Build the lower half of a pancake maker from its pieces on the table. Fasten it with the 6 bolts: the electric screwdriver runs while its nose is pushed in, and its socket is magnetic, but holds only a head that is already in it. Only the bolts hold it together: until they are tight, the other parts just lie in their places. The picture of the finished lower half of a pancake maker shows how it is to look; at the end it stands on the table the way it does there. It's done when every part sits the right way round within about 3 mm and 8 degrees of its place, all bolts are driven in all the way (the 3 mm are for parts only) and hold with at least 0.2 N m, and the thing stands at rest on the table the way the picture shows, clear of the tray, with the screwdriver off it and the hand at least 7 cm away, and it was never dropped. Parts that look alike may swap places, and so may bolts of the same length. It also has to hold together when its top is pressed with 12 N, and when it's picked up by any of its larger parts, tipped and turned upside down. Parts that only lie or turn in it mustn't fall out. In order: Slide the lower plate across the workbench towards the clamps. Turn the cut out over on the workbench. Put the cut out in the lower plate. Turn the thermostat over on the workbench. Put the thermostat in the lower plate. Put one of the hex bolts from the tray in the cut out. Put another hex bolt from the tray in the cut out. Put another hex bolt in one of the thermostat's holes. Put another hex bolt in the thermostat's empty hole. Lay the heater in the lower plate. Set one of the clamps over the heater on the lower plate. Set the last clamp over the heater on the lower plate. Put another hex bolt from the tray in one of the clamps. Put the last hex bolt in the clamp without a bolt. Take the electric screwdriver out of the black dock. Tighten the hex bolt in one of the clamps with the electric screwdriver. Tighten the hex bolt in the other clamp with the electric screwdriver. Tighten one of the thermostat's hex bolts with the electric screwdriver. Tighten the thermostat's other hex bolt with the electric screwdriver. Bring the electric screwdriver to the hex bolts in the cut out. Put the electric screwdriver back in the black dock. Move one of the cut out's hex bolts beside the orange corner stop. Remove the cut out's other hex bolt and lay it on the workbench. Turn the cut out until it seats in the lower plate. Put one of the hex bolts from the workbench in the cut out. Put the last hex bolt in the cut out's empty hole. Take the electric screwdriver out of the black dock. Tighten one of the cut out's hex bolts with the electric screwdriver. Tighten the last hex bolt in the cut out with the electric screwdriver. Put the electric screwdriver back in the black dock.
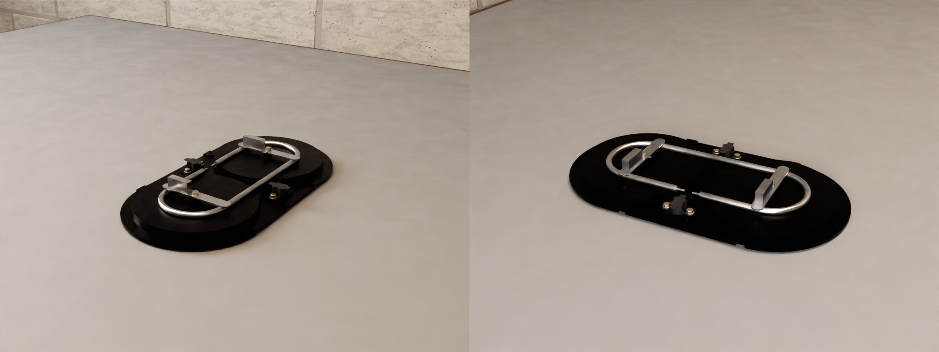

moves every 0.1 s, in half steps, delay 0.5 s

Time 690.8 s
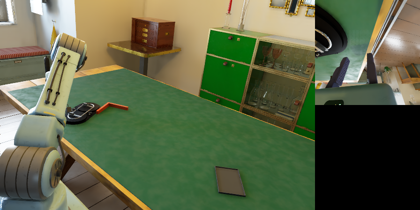C524 R385645514477597509470501405045e431549452

B500551500
B500556500
B499560500
B499563500
B500565500
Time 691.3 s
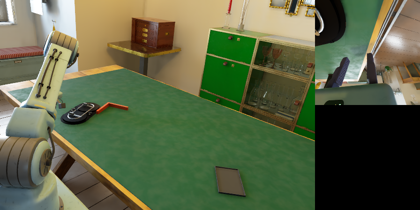C524 R374645524477597509470501405045e421549463

B500566500
B500568500
B500567500
B500564500
B500562500
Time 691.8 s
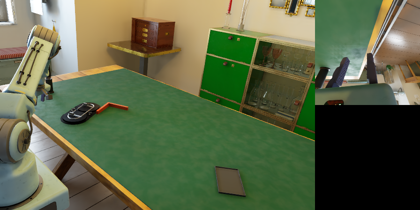C524 R348645548477597508470501405045e392549489

B499558500
B499555500
B500551500
B500544500
B500538500
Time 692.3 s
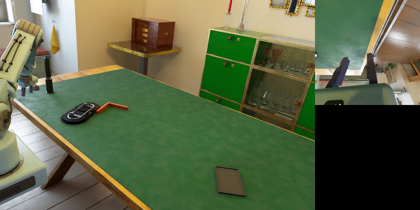C524 R323645571477597509470501405045e370549509

R500500500 B500530500
B500522500
B500515500
B500507500
hold
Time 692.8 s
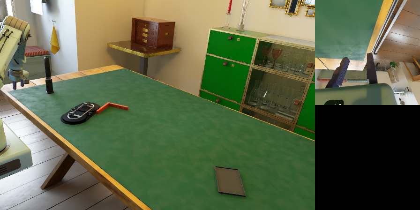C524 R300645592477597508470501405045e345549532

hold
hold
hold
hold
hold
